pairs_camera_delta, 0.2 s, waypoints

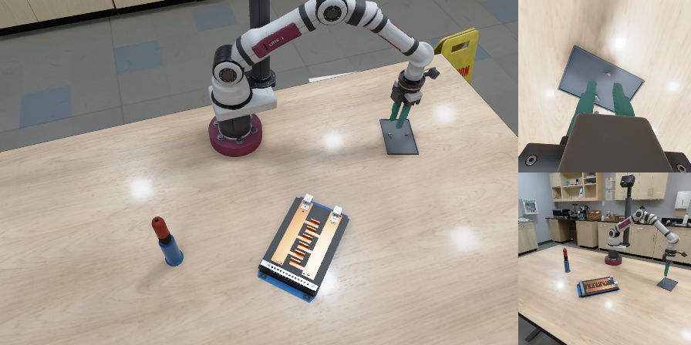R 420 -158 1206, 3 59 80, -36 -74 56, 23. Camera 972, -2 -59 -81

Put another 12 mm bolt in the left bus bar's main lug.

position x=+2 y=+7 z=+18 rotation rx=+0.7 ry=+1.0 rz=+1.5
